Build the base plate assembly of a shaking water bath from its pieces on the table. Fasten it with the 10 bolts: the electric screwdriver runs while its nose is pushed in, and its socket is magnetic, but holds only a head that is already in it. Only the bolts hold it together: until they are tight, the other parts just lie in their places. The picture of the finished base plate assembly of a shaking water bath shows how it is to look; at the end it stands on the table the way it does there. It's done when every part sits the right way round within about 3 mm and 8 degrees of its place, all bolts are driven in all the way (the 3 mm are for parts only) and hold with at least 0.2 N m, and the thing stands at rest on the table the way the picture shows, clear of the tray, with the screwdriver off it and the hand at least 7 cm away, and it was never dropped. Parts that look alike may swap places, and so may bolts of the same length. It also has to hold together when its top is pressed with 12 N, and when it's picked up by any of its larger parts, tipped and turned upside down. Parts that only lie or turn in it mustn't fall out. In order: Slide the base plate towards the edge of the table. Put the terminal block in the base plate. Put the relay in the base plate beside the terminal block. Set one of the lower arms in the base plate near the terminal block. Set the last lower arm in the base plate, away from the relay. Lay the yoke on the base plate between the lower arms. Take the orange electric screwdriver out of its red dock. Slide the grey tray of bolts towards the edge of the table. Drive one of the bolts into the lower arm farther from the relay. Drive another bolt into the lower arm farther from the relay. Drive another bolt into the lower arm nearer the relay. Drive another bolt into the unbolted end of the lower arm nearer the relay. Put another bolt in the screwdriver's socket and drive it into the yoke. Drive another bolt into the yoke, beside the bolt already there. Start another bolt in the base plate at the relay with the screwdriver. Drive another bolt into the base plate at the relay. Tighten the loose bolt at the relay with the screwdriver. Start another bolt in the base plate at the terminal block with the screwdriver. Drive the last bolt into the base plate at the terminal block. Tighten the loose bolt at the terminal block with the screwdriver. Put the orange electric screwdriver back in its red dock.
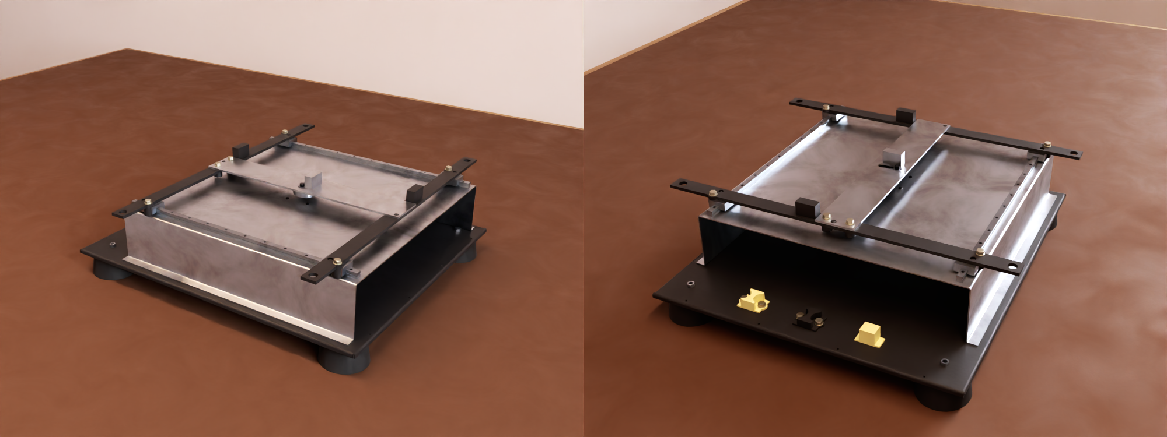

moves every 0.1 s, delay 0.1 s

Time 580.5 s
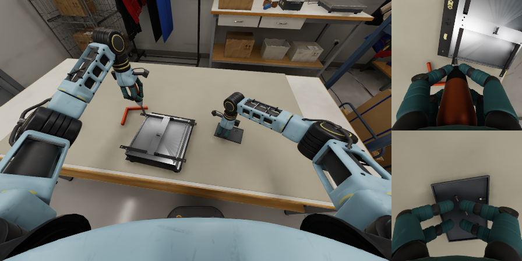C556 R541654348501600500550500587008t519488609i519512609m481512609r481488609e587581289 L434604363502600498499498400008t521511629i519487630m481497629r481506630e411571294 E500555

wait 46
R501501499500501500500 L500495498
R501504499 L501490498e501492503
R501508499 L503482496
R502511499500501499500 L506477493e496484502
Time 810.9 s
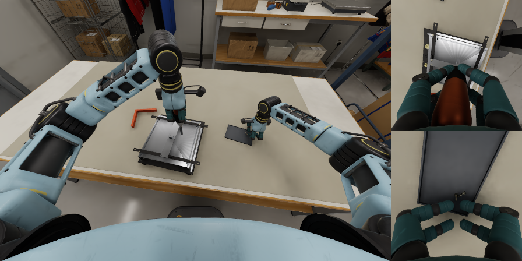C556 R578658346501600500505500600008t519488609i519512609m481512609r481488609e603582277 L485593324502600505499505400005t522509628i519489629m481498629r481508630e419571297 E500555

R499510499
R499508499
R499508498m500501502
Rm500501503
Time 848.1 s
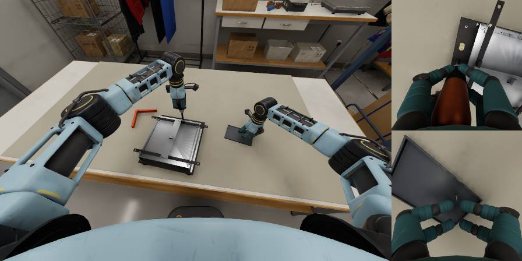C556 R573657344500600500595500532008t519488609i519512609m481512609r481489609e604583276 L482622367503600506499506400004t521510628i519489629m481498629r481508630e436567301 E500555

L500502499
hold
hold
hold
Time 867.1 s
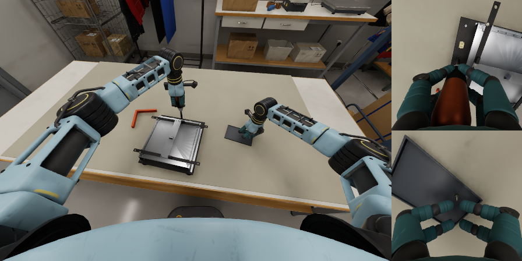C556 R573657344500600500595500532008t519488609i519512609m481512609r481489609e604583276 L480618367503600506499506400004t521510628i519489629m481498629r481508630e434566301 E500555

L503505499500499500500
L503505498
L502504498
L500502498
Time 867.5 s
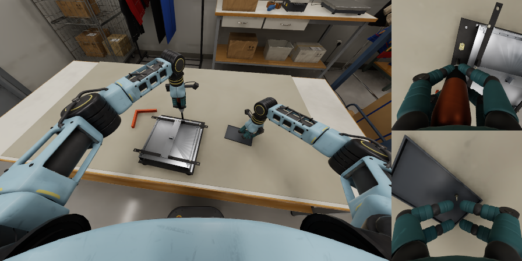C556 R573657344500600500595500532008t519488609i519512609m481512609r481489609e604583276 L482620367502600505499505400004t521510628i519489629m481498629r481508630e436567301 E500555

L498501498
hold
L498499499
hold
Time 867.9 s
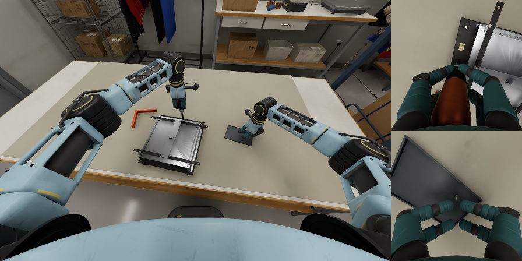C556 R573657344500600500595500532008t519488609i519512609m481512609r481489609e604583276 L482621367502600506499506400004t521510628i519489629m481498629r481508630e436567301 E500555

hold
hold
hold
hold
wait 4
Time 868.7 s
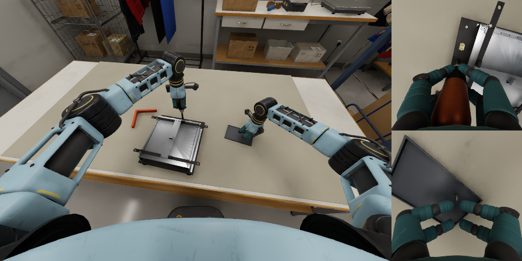C556 R573657344500600500595500532008t519488609i519512609m481512609r481489609e604583276 L482621367502600506499506400004t521510628i519489629m481498629r481508630e436567301 E500555

hold
L500499498
L501500498
L500501499
L500501499
L499502499
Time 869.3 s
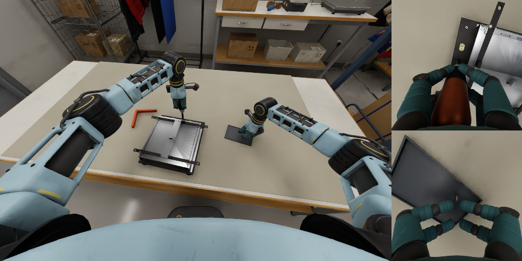C556 R573657344500600500595500532008t519488609i519512609m481512609r481489609e604583276 L482622367502600506499506400004t521510628i519489629m481498629r481508630e436567301 E500555

L499501498
hold
hold
hold
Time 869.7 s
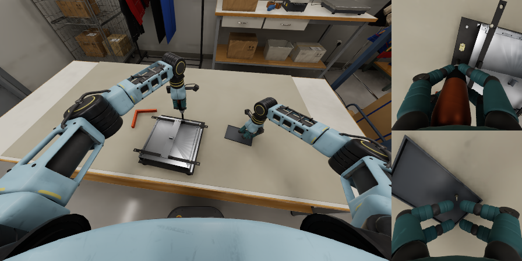C556 R573657344500600500595500532008t519488609i519512609m481512609r481489609e604583276 L482623367502600506499506400004t521510628i519489629m481498629r481508630e436568301 E500555

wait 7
L499499498
L499500498
L498502498
L498503498
L498503498
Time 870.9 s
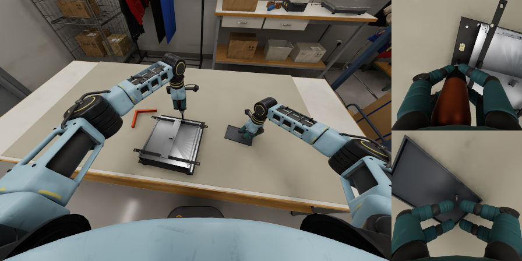C556 R573657344500600500595500532008t519488609i519512609m481512609r481489609e604583276 L482623367502600506499506400004t521510628i519489629m481498629r481508630e436568301 E500555

L499502498
L499503498
L500503498
L500503499
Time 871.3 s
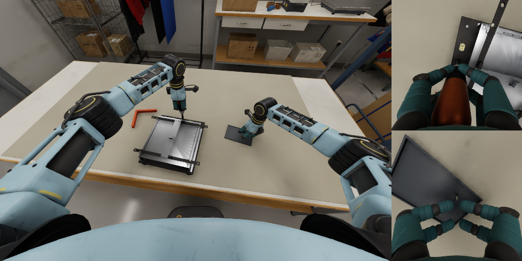C556 R573657344500600500595500532008t519488609i519512609m481512609r481489609e604583276 L482624368503600506499506400004t521510628i519489629m481498629r481508630e436569301 E500555

hold
L499502499
hold
hold
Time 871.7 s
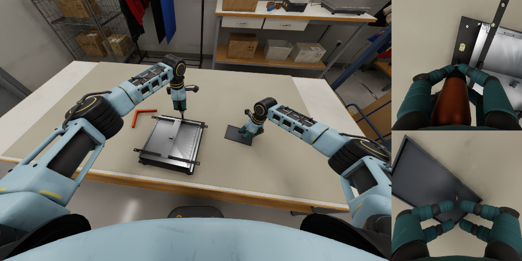C556 R573657344500600500595500532008t519488609i519512609m481512609r481489609e603583276 L482624368502600506499506400004t521510628i519489629m481498629r481508630e437569301 E500555

L499502498
hold
hold
hold
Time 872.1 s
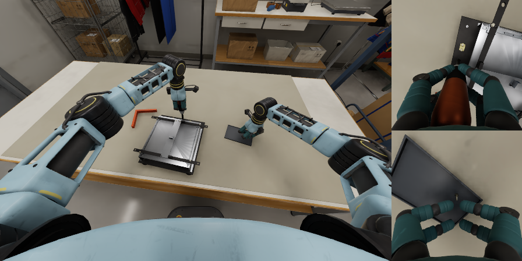C556 R573657344500600500595500532008t519488609i519512609m481512609r481489609e603583276 L482624368502600506499506400004t521510628i519489629m481498629r481508630e437569301 E500555

hold
hold
hold
hold
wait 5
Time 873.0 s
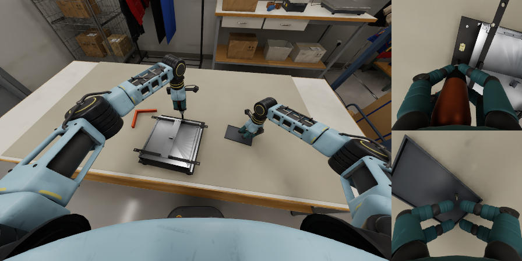C556 R573657344500600500595500532008t519488609i519512609m481512609r481489609e603583276 L482624368502600506499506400004t521510628i519489629m481498629r481508630e437569301 E500555

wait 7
L499501498
L499498498
L499494498
L499492498
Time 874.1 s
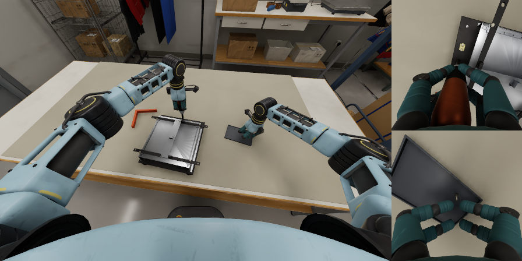C556 R573657344500600500595500532008t519488609i519512609m481512609r481489609e604583276 L482624368502600506499506400004t521510628i519489629m481498629r481508630e436569301 E500555

L499490498
hold
hold
hold
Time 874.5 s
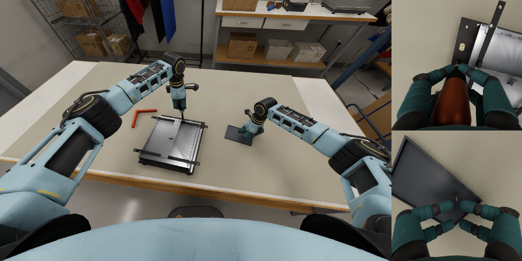C556 R573657344500600500595500532008t519488609i519512609m481512609r481489609e604583276 L482622367503600506499506400004t521510628i519489629m481498629r481508630e436568301 E500555

hold
hold
hold
hold
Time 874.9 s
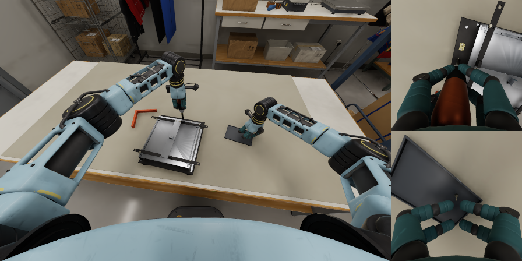C556 R573657344500600500595500532008t519488609i519512609m481512609r481489609e604583276 L482622367502600506499506400004t521510628i519489629m481498629r481508630e436568301 E500555

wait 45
R500502499499500500500 L499494499
R500505499498499499500 L499488499
R500509498497499499500 L500477498
R500511498497499498500 L500467498
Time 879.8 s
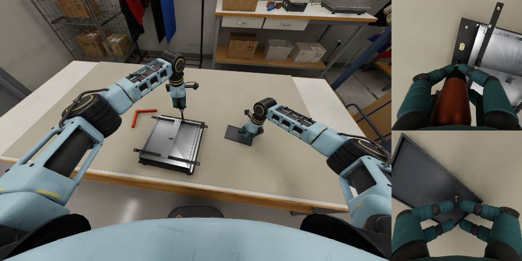C556 R573659344501600498594500533008t519488609i519512609m481512609r481489609e603583276 L482620367502600506499506400004t521510628i519489629m481498629r481508630e436567301 E500555

R499512498497499499500 L499457497e501478503
R500511499e491506505 L498451496
R499508499 L499453488
R499507498m500501501 L501460478e488486500
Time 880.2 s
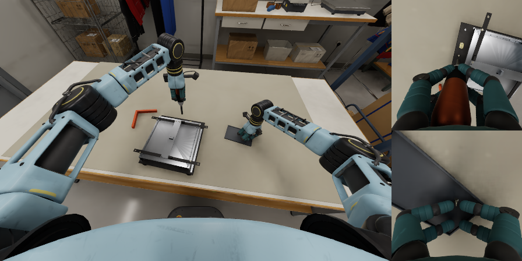C556 R573662344502600495594500534007t519489608i519512608m481511608r481489609e600584278 L482606367503600506500506400004t521510628i519489629m481498629r481508630e435562302 E500555

Rm500502502e496504502 L503471469
Rt500503502i500497502m500497502r500505500 L505481460e476498496
Re499507501 L506491450
R501506499t500503502i500497502m500497502 L507493443e472504493
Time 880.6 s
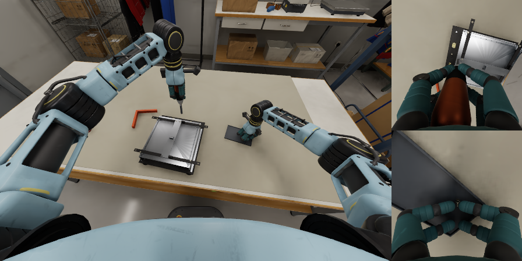C556 R573663344502600496594500534002t519491607i519510607m481510608r481491609e600586279 L483597356503600507500507400004t521510628i519489629m481498629r481508630e429560302 E500555

Rt500503502i500497502m500495501r500504501 L506496440e473499493
R501505498t500503502i500497502r500503501 L506495443e476492493
Rt500500502i500499502m500499501r500501501e498504502 L505497448498501501500e480488494
R501505498t500500499i500498499m500497497r500503497 L504498455e485489495
